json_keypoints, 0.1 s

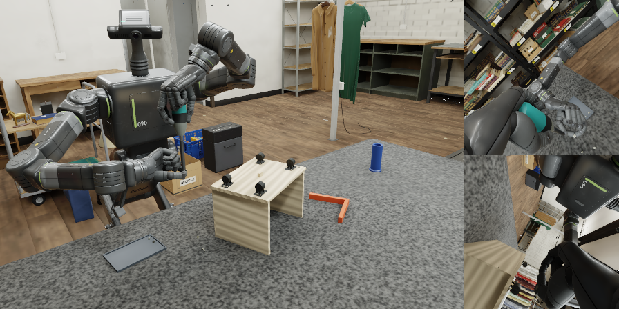R 523 -87 214, 40 89 -22, -91 41 2, 0, tips 17 39 107, 19 51 108, 6 45 63, -10 43 56, -22 42 51. L 523 -104 367, 4 -8 -100, 11 99 -7, 28, tips 14 -21 124, 24 -62 125, 7 -66 125, -10 -43 56, -22 -42 51. Base. Camera 1336 -492 600, -77 53 -35, 57 82 -4
{"right": {"points": [475.2, -194.2, 240.5, 531.9, -91.3, 214.0, 513.7, -83.1, 214.4], "thumb": [17.5, 39.1, 106.5], "index": [19.5, 51.1, 108.2], "middle": [6.3, 45.4, 62.6], "ring": [-9.7, 42.8, 56.3], "little": [-21.6, 41.8, 51.0]}, "left": {"points": [517.8, -94.0, 486.5, 525.9, -79.8, 365.2, 520.5, -127.4, 368.8], "thumb": [14.5, -20.6, 123.9], "index": [24.2, -61.5, 125.2], "middle": [7.4, -65.7, 124.9], "ring": [-10.2, -43.1, 56.1], "little": [-22.0, -41.9, 50.7]}, "base": [0.0, 0.0, 0.000]}

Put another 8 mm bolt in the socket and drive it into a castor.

{"right": {"points": [475.1, -194.1, 240.6, 531.8, -91.2, 214.1, 513.6, -83.0, 214.5], "thumb": [18.6, 54.1, 96.6], "index": [22.6, 37.2, 98.0], "middle": [6.3, 44.9, 62.9], "ring": [-9.8, 43.0, 56.1], "little": [-21.2, 41.7, 51.4]}, "left": {"points": [517.8, -94.1, 487.5, 525.0, -87.2, 366.8, 521.3, -120.1, 369.3], "thumb": [14.8, -46.5, 116.0], "index": [22.8, -53.9, 122.5], "middle": [6.2, -50.7, 118.9], "ring": [-10.2, -42.8, 56.0], "little": [-21.4, -41.4, 50.7]}}
